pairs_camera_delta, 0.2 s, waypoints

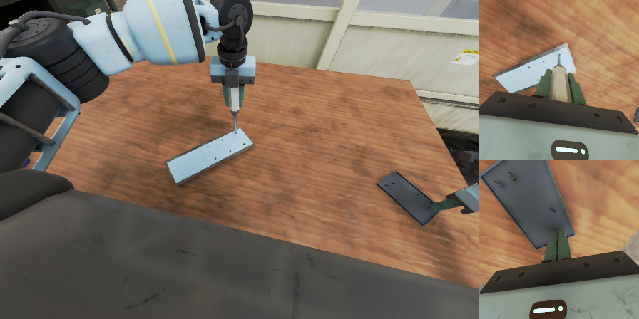R 565 134 454, 0 53 85, 95 -27 17, 2. L -16 -177 490, 0 53 85, 100 5 -3, 30. Base. Camera 1243, 0 -53 -85

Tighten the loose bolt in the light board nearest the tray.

R: grip=-2 | L: position x=+0 y=+3 z=+11 rotation rx=-0.1 ry=+0.0 rz=+0.0 grip=-15 | base forward=+0 left=+0 turn_left=+0.0
